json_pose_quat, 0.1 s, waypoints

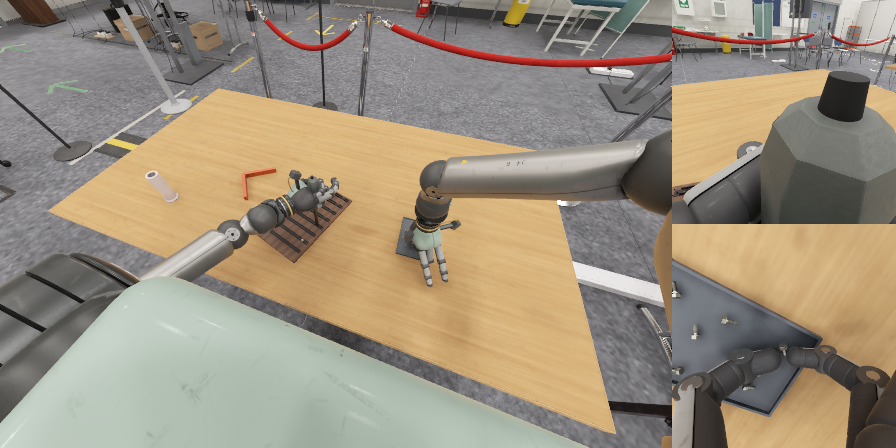R 520 -103 5, 0 -15 -99, -82 -57 9, 4, tips 0 -12 129, 23 102 129, 0 10 130, -23 103 129. L 574 200 162, 84 -54 -1, -54 -84 -1, 0, tips 0 -1 138, 23 33 50, 0 17 77, -23 33 50. Base. Head 20 55. Camera 120 25 636, 54 20 -82, 35 -94 0
{"right": {"position": [0.520, -0.103, 0.005], "rotation": [0.069, 0.885, -0.459, 0.034], "gripper": 0.004, "thumb": [0.000, -0.012, 0.129], "index": [0.023, 0.102, 0.129], "middle": [0.000, 0.010, 0.130], "ring": [-0.023, 0.103, 0.129]}, "left": {"position": [0.574, 0.200, 0.162], "rotation": [0.192, 0.681, -0.203, 0.677], "gripper": 0.000, "thumb": [0.000, -0.001, 0.138], "index": [0.023, 0.033, 0.050], "middle": [0.000, 0.017, 0.077], "ring": [-0.023, 0.033, 0.050]}, "base": [0.000, 0.000, 0.000], "head": [0.354, 0.959]}

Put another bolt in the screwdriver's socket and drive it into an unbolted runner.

{"right": {"position": [0.520, -0.103, 0.003], "rotation": [0.068, 0.888, -0.454, 0.035], "gripper": 0.000, "thumb": [0.000, -0.007, 0.129], "index": [0.023, 0.102, 0.130], "middle": [0.000, 0.005, 0.129], "ring": [-0.023, 0.102, 0.130]}, "left": {"position": [0.582, 0.223, 0.163], "rotation": [0.248, 0.678, -0.146, 0.676], "thumb": [0.000, -0.016, 0.131], "index": [0.022, -0.012, 0.020], "middle": [0.001, -0.010, 0.020], "ring": [-0.022, -0.014, 0.020]}, "base": [0.000, -0.001, 0.000], "head": [0.350, 0.959]}
